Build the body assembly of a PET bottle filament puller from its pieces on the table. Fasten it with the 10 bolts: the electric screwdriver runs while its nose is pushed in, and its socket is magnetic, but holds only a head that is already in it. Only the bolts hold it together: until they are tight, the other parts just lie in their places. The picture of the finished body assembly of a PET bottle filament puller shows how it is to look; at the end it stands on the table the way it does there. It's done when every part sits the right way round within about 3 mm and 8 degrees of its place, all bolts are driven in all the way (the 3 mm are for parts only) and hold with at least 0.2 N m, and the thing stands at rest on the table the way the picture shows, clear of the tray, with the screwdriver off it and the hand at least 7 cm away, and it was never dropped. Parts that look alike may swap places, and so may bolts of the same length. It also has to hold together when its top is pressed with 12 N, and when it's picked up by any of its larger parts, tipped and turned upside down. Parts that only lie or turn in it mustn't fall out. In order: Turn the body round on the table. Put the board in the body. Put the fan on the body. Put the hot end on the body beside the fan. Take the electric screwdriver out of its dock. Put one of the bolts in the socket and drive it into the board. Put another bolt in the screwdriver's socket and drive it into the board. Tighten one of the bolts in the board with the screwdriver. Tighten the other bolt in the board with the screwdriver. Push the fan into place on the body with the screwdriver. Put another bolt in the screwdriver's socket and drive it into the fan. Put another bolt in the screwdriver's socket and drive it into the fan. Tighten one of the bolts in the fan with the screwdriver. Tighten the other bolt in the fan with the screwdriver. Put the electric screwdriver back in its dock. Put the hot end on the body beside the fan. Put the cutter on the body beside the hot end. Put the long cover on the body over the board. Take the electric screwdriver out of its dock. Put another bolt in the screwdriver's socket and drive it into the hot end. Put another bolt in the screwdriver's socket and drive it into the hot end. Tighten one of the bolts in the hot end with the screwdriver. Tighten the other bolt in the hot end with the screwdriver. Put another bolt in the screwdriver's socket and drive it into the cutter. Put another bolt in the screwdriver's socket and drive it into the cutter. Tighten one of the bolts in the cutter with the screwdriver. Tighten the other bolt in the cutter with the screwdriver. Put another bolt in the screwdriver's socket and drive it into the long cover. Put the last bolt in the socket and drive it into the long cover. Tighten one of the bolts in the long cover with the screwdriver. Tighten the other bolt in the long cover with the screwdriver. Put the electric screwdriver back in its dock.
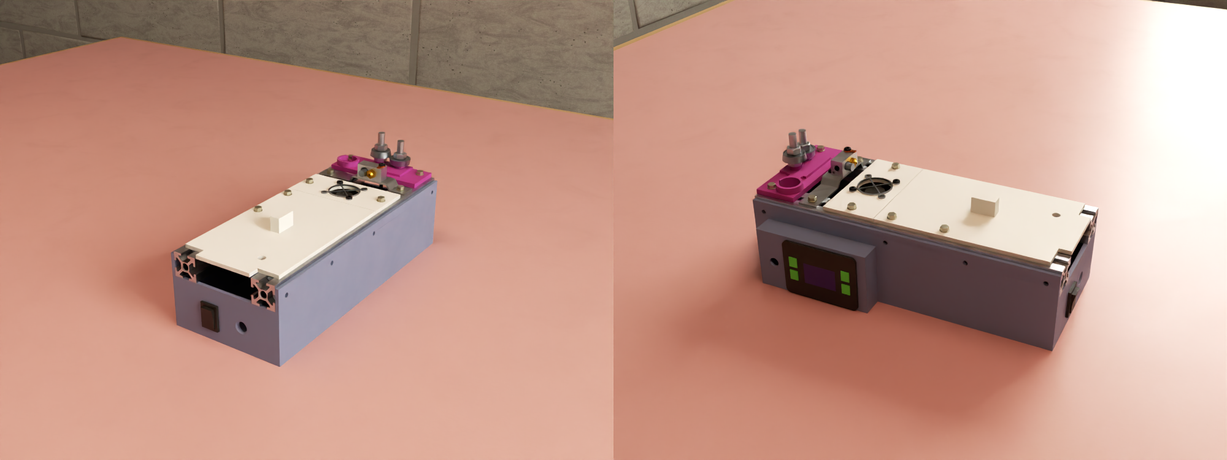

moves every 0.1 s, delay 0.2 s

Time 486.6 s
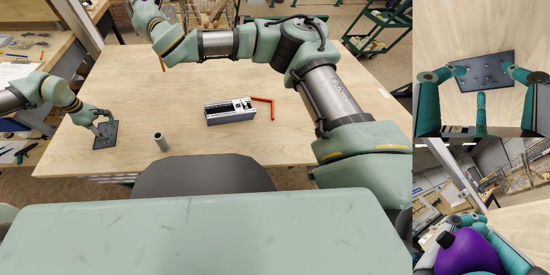C561 R446544383446496584537589528013t500503635i487492558m520486586e549543328 L384631330502600504544503410066t500550647i532482639m468482639e360550265

Ri527519461 L503502497498518501500t500488489i491505499m509505499
Ri528519463 Lt500490493i491506500m509506500
Lt500492496i496503500m504503500
Ri527519461 L501498499500501500500t500494499i496502500m504502500
Ri528519463 Lt500495500
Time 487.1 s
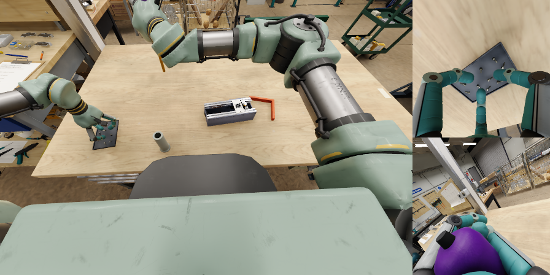C561 R446544383446496584537589528013t500503635i487492558m520486586e549543328 L385634329500600500507500400033t500530634i518489633m482489633e361550267

L501498499t500495500i498501500m502501500
Ri527519461 Lt500493500
Ri528519463
Lt500499499i499501499m501501499
Ri527519461 Lt500497498i494503497m506503497
